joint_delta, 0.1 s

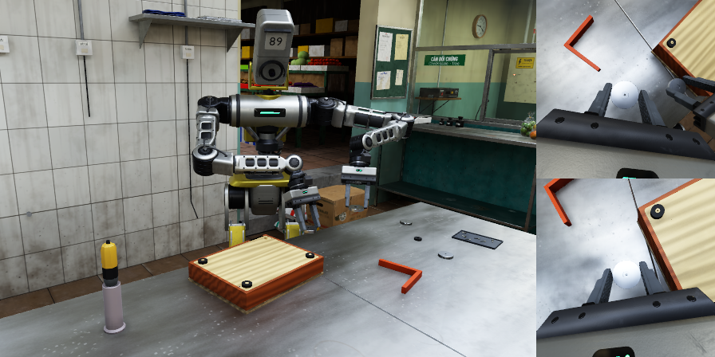R joints 62 6 -89 94 -145 76 65, 436 98 102, 45 22 -87, 44 -90 0, 47. L joints 67 72 -81 125 -122 59 40, 439 248 173, 47 -17 -87, -34 -94 0, 47. Torso joints 439. Base. Camera 1701 -193 587, -96 12 -25, 11 99 2

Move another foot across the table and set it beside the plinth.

R458480471438457446503490 L500500500500500500500490 B500500500
